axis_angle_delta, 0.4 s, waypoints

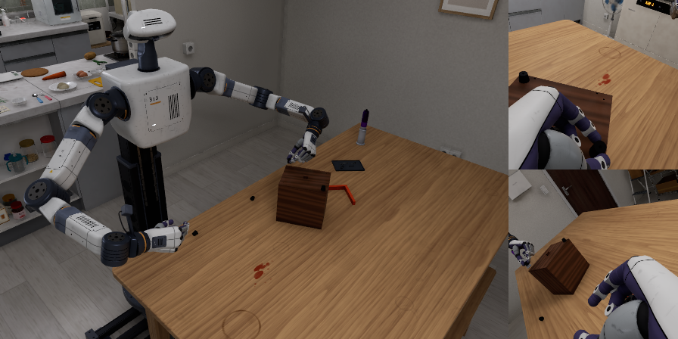R 503 -242 270, -54 77 -34, 82 57 0, 17, tips 15 24 124, 15 69 125, 6 44 74, -10 41 66, -21 39 60. L 448 371 224, -40 -59 -70, -83 56 0, 5, tips 15 -32 124, 16 -60 125, 7 -44 71, -10 -41 62, -21 -39 56. Base. Camera 1317 -782 1065, -58 62 -53, 72 69 2

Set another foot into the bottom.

right position: 0.0 0.0 0.0; gripper: 1.7; thumb: 0.0 0.0 0.0; index: 0.0 0.0 0.0; middle: 0.0 0.0 0.0; ring: 0.0 0.0 -0.1; little: 0.0 0.0 0.0
left position: 0.0 0.1 -0.7; rotation: 0.82 -0.48 -0.32 0.3; gripper: 0.2; thumb: 0.0 -0.3 0.0; index: 0.0 0.2 -0.1; middle: 0.0 0.0 -0.1; ring: 0.0 0.0 0.0; little: 0.0 0.0 0.1
base: 0.0 0.0 0.0
